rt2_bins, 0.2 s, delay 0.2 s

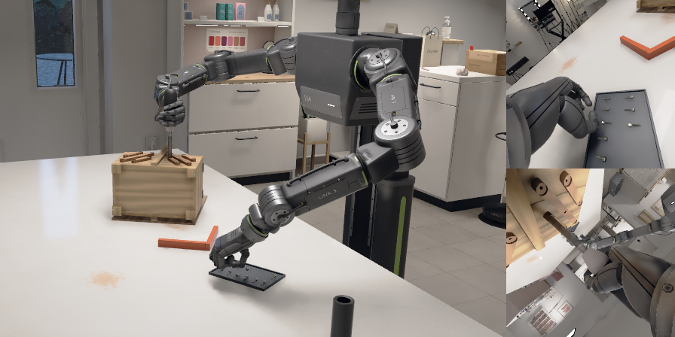R 529 -161 278, 79 59 -15, -61 76 -22, 0, tips 14 40 101, 17 46 104, 5 30 99, -11 39 103, -23 40 91. L 534 275 24, -11 -20 -97, -88 47 0, 3, tips 15 -28 90, 15 -51 91, 6 -37 62, -9 -34 55, -18 -33 50. Base. Camera 1152 1484 622, -47 -84 -26, -88 48 4

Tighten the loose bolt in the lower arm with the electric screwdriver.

0 128 128 126 128 128 128 255 128 128 128 128 128 128 128 128 128 128 128 128 128 128 128 128 128 128 128 128 128 243 128 128 128 128 128 128 128 128 128 128 128 128 128 128 128 128 128 128
